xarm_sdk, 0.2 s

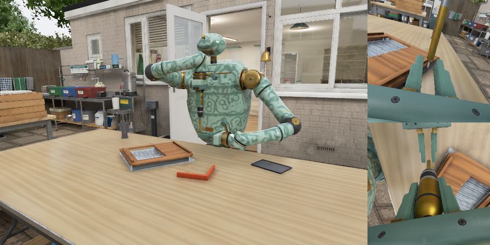R 377 74 1031, 0 0 -100, 98 18 0, 30. L 377 82 873, 0 -100 1, -100 0 0, 18. Base. Camera 1456 730 1182, -80 -56 -19, -57 82 -2
right.set_servo_cartesian([376.7, 74.1, 1031.1, 180.0, 0.2, 100.3])
right.set_gripper_position(233)
left.set_servo_cartesian([377.0, 82.4, 873.5, 0.6, -89.4, 89.4])
left.set_gripper_position(140)
base.move(0.0, 0.0, 0.0)

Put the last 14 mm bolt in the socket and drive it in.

right.set_servo_cartesian([377.2, 74.3, 1034.6, 180.0, 0.2, 100.3])
right.set_gripper_position(136)
left.set_servo_cartesian([376.7, 83.2, 872.9, 0.5, -89.2, 89.6])
base.move(0.0, -0.2, 0.0)
